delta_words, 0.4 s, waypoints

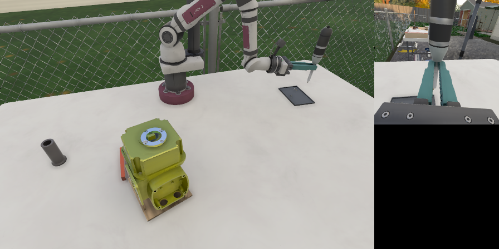R 476 383 771, 100 10 1, 1 1 -100, 9. Camera 561, -2 65 76, 100 4 0

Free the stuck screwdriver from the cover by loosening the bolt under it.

R right 20 down 24 away 22 cw 1 close 9
